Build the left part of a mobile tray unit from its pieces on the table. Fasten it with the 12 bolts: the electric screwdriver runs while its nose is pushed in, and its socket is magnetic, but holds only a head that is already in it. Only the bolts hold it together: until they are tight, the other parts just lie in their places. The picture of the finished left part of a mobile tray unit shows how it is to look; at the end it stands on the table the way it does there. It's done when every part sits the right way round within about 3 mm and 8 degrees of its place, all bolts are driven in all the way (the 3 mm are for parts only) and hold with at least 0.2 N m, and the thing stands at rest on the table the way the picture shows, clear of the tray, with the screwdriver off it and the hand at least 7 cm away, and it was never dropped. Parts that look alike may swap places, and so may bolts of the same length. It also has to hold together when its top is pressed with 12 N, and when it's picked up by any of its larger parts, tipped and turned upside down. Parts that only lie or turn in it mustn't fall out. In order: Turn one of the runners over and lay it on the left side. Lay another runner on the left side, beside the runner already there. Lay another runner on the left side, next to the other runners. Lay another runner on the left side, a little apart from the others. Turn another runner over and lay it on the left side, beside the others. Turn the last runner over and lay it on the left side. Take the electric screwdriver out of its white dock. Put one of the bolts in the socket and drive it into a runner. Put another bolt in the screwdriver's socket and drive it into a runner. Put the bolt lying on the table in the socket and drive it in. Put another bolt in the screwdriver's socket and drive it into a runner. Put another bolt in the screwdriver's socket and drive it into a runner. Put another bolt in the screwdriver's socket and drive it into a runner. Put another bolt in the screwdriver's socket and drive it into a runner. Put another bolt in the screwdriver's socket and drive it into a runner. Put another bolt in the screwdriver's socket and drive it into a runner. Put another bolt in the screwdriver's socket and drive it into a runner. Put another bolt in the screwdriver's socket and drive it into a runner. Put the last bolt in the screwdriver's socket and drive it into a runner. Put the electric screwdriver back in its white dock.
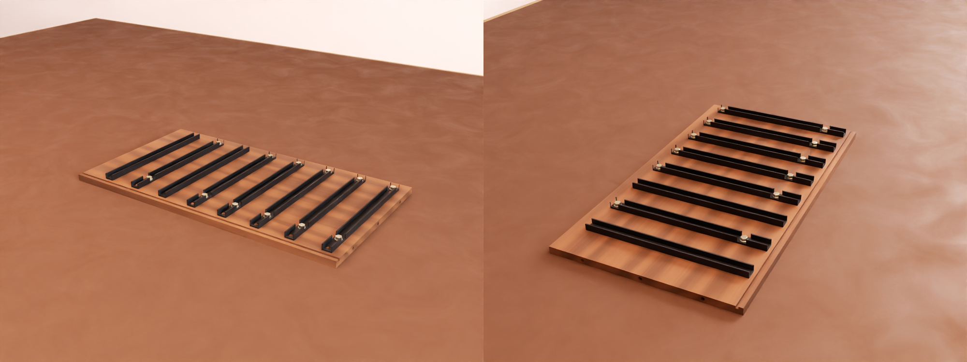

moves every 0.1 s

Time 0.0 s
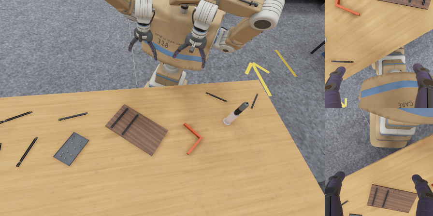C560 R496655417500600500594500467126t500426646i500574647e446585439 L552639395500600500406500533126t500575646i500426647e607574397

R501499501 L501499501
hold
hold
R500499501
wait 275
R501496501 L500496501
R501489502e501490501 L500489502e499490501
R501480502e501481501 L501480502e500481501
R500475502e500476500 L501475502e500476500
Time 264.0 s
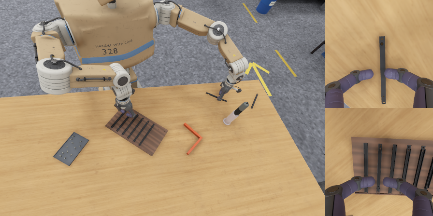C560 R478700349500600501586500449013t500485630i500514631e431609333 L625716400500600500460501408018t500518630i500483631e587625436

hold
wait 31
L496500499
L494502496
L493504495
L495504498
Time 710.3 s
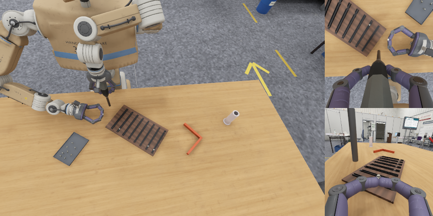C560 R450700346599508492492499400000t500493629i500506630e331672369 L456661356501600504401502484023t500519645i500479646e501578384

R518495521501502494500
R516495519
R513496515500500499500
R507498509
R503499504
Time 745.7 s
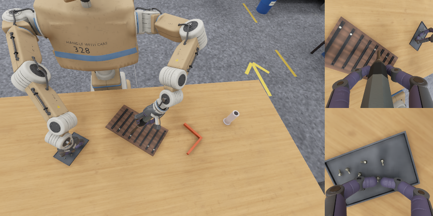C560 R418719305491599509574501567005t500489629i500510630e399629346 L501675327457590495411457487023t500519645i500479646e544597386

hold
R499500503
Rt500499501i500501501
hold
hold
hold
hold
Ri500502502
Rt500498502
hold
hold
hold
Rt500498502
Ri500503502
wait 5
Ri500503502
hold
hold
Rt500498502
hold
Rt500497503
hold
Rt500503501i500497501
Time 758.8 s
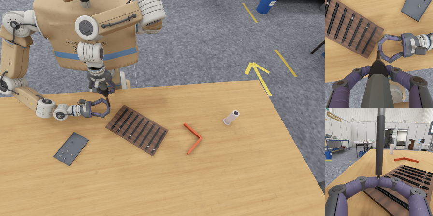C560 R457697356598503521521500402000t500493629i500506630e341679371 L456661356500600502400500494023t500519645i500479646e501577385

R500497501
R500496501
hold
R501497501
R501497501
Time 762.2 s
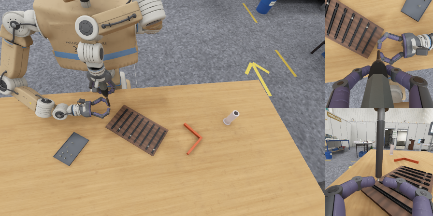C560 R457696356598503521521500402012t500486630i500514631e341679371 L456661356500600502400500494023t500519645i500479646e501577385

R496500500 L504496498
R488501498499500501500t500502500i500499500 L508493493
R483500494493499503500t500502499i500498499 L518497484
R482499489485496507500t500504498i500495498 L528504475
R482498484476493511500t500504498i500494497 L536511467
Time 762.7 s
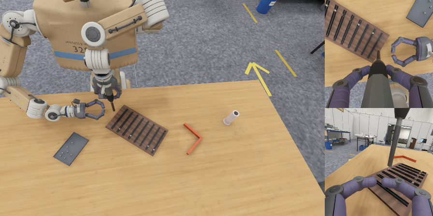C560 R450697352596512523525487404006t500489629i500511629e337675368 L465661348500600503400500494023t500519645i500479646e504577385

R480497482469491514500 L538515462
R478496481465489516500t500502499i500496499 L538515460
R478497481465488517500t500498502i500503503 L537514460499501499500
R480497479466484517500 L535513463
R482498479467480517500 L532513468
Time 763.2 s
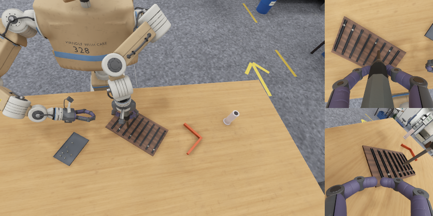C560 R439697341583551525553445436005t500489630i500510630e334657355 L484670328500600503400500495023t500519645i500479646e506585379

R483499478469477518500 L524512476
R483499480471476518500 L516510486e497519490
R482501479473474518500 L510509492
R482504480476473517500e531461478 L509509494
R483505480477471518500 L508510495e496517492
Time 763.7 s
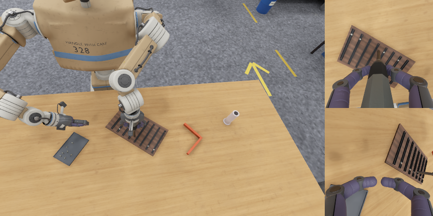C560 R429699329553582522584446498006t500489630i500511631e345638343 L492676321501600503400501495023t500519645i500479646e506593375

R484505481478470518500e538462484 L507511496
R484507481481468519500e543462487 L505510498
R484507481485467519500e549462491
R482509480488465520500 Le496503499
R483507480490465519500
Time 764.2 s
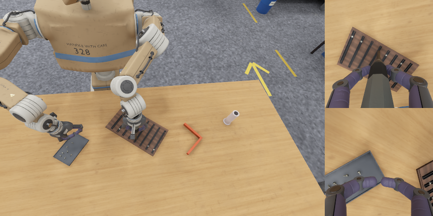C560 R419704317513598515577481561006t500489630i500511631e366619339 L493679319501600502400501495023t500519645i500479646e506598373

R485508482492468518500e558485504
R487512487494474516500
R491513491495481511500
R496515497497489506500
R498518501
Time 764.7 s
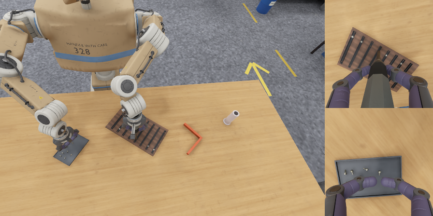C560 R414711311489599507552500585006t500489630i500511631e385617341 L493680319501600502400501495023t500519645i500479646e506598373

R500517502499498501500
R500512502
R500505502
hold
hold
hold
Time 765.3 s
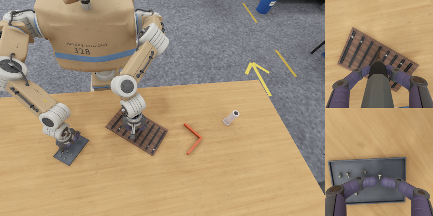C560 R414716311489599506552501586006t500489630i500511631e386621341 L493680319501600502400501495023t500519645i500479646e506598373

hold
hold
hold
hold
hold
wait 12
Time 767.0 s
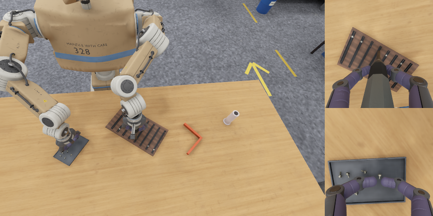C560 R414716311489599506552501586006t500489630i500511631e386621341 L493680319501600502400501495023t500519645i500479646e506598373

hold
hold
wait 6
L501499504
L502501504
hold
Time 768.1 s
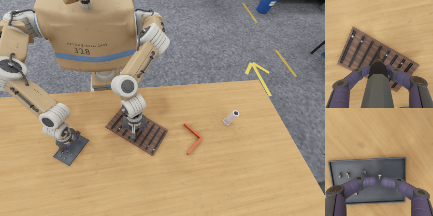C560 R414716311489599506552501586006t500489630i500511631e386621341 L494680320501600502400501495023t500519645i500479646e507598373

L501500502
L501500502
hold
L500499502
hold
L499499502
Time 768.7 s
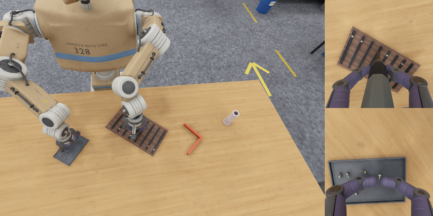C560 R414716311489599506552501586006t500489630i500511631e386621341 L494681320501600502400501495023t500519645i500479646e507598373

L499500503
hold
hold
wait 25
L500499502
L500502502
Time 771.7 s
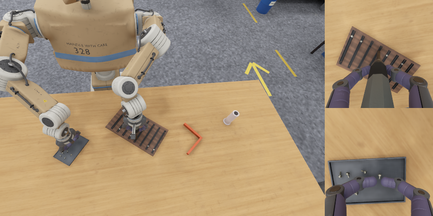C560 R414716311489599506552501586006t500489630i500511631e386621341 L494682320501600502400501495023t500519645i500479646e507598373

L500504502
L500505502
L501507503
L501509503
L500509503
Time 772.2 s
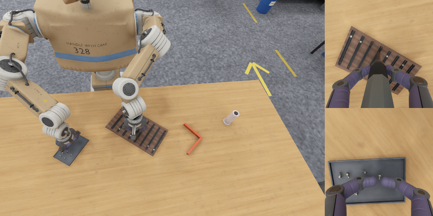C560 R414716311489599506552501586006t500489630i500511631e387621341 L494684320501600502400501495023t500519645i500479646e508599373

L500511503
L501513502501500500500
L501513502i500534484
L501514503
L501515503
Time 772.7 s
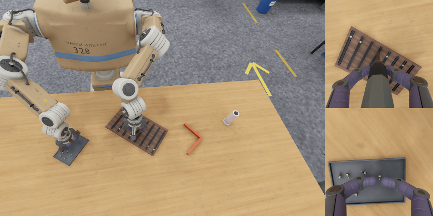C560 R414716311489599506552501586006t500489630i500511631e387621341 L494684320501600502400501495023t500518645i500479646e507600372

hold
hold
hold
L501515503
hold
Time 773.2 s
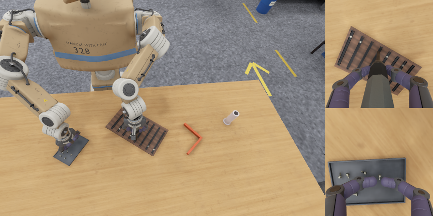C560 R414716311489599506552501586006t500489630i500511631e387621341 L494684319500600502400501495023t500518645i500479646e507600372

hold
L500515503
hold
hold
L501515503
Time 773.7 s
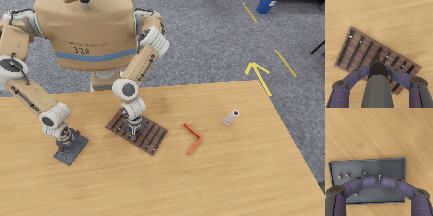C560 R414716311489599506552501586006t500489630i500511631e387621341 L493684319501600502400501494023t500518645i500479646e507601372

hold
hold
L501515503
hold
L501515504
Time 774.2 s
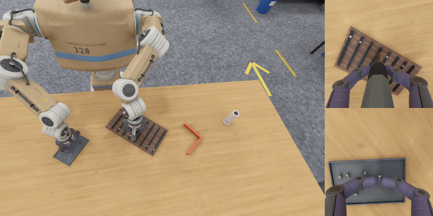C560 R414716311489599506552501586006t500489630i500511631e387621341 L494685319500600502400501495023t500518645i500479646e507601372

hold
L501515503
hold
hold
hold
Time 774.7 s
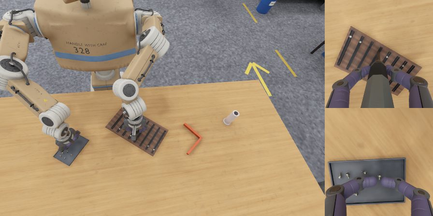C560 R414716311489599506552501586006t500489630i500511631e387621341 L494685319500600502400500494023t500519645i500479646e507601372

hold
hold
hold
hold
hold
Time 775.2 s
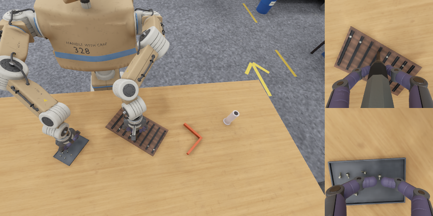C560 R414716311489599506552501586006t500489630i500511631e387621341 L494685319500600502400500495023t500519645i500479646e507601372

hold
hold
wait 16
L500513503
L500508503
L500503503
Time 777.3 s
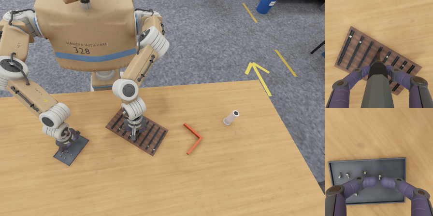C560 R414716311489599506552500586006t500489630i500511631e387621341 L494684319500600503400501495023t500519645i500479646e507601372

L500498503e500505498
L504497503500500503500
L511499503500500508500
L515501503499500513500
L517502503499500514500
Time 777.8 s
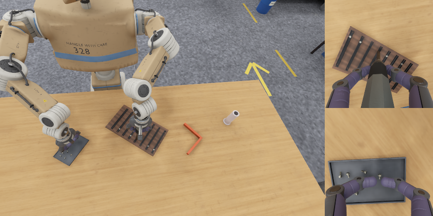C560 R414716311489599506552501586006t500489630i500511631e387621341 L498683320488599501401488495023t500519645i500479646e516601373

L517503503499500514500
L517504503500500514500
L517504503500500514500
L516504503499500514500
L514503503499500512500
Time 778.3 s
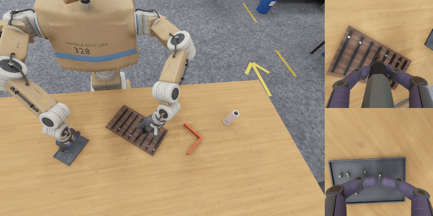C560 R414716311489599506552501586006t500489630i500511631e386620341 L506685321465594499407465495023t500519645i500480646e534605378

L513499502499500510500
L508491501500500507500
L503480501
L500475501
L499475502
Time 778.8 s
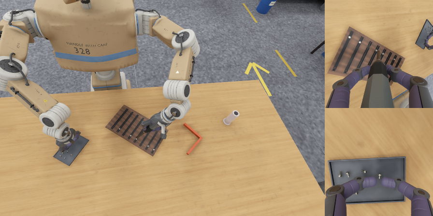C560 R414716311489599506552501586006t500489630i500511631e386620341 L509678320457590499410457495023t500519645i500479646e538604380

L499482502
L499491502
hold
hold
hold
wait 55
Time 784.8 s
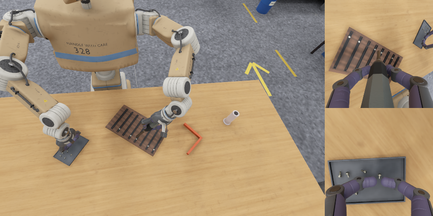C560 R414716311489599506552501586006t500489630i500511631e386621341 L509675320457590499410457495023t500519645i500479646e537601380

R499501503500502500500
R499503503
R499503503500502500500
R498503503
R498503503
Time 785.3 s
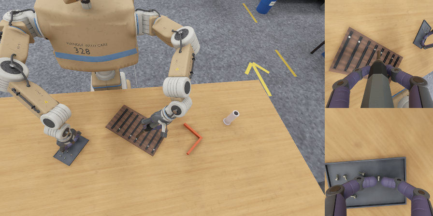C560 R414718312489599506554501584006t500489630i500511631e387622341 L509675320457590499410457495023t500519645i500479646e537601380

R499502503
R499502502
R499502502
hold
hold
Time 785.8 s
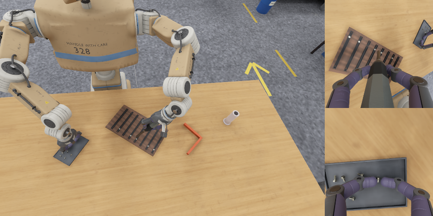C560 R414719312489599506554501584005t500489630i500511630e387623341 L509675320457590499410457495023t500519645i500479646e537601380

hold
hold
hold
hold
Rt500499501
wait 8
Rt500500501i500499501
Rt500504500i500495500
hold
Rt500504500i500495500
R498500502t500503501
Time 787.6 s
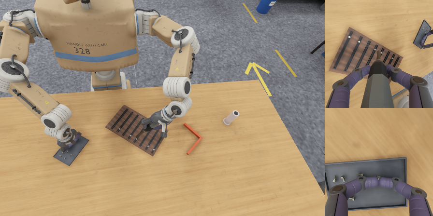C560 R414719312489599506554501584000t500493630i500507630e387623341 L509675320457590499410457495023t500519645i500479646e537601380

Rt500500499i500498499
Rt500502498i500495497
Ri500494496
hold
R498498502
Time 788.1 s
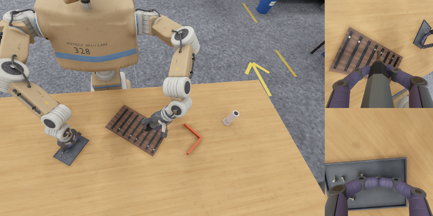C560 R414719312489599506554501584000t500492629i500506630e387623341 L509675320457590499410457495023t500519645i500479646e537601380

R498494502
R499490502
R499489501i500495497
R499492501
hold
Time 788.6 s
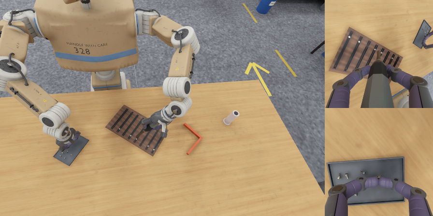C560 R414715312489599506554501584000t500492629i500506630e386621341 L509675320457590499410457495023t500519645i500479646e537601380

hold
R498498502
Li500534483
hold
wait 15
R499494502 L495496505500500499500
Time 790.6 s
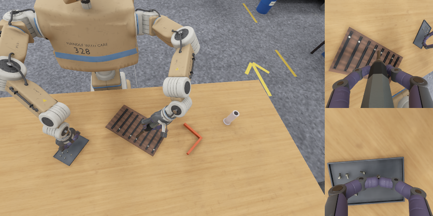C560 R414715312489599506554501584000t500492629i500506630e386620341 L509675320457590499410457495023t500519645i500479646e537601380

R499485502500502499500 L486492512501498497500
R501479504501507496500 L475487520501495494500
R505482510503515491500 L465483527502494492500
R509486514505524487500 L458481532503493491500
R512489516507529484500 L457480532503492490500
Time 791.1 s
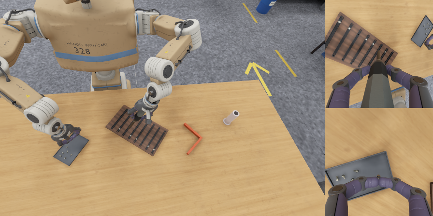C560 R418707316505599512573488567000t500492629i500506630e376617339 L493669332469595499406469485023t500519645i500480646e538596384

R513491515508530483500 L458481531503492490500
R514492516509531483500 L457484531503492490500
R515492516511531483500 L456486532503492490500e462480498
R515492516514530483500 L455488535503492489500
R514493516517528484500e469523507 L456490534503492490500e453480501
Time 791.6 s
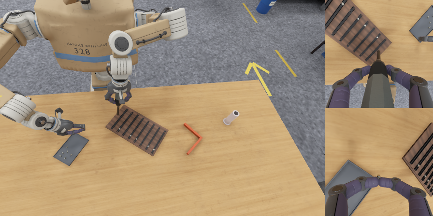C560 R426703324541589519588456516000t500492629i500506630e354626339 L470662347488599500405489470023t500519645i500480646e523586383

R514493516519528484500 L457492530502492491500e449482503
R515494517521527484500 L463494526502493492500
R516496518523525484500 L473496521501494493500
R517497518524523484500 L485498514501496496500e478495504
R518499518525522484500 L495499507
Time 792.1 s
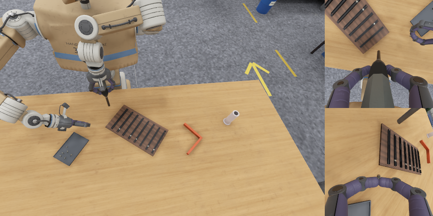C560 R434700332571566525569442456000t500492629i500506630e340641345 L455661357500600502408501460023t500519645i500480646e503580384

R518500518526522485500 L500498503
R518500517527520485500t500503498
R517500517529517484500
R516501516530514484500
R516501516531512485500
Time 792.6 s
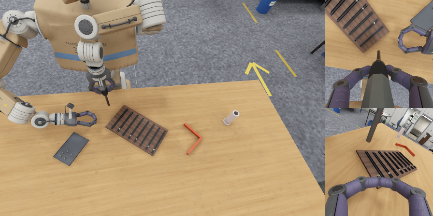C560 R443700340591533525536465414000t500493629i500506630e334659355 L455660357499600503408500460023t500519645i500480646e502579384

R517500518531510485500
R518499519529508485500
R518499518523506488500
R519499517516505492500
R519497517509503496500e508513508
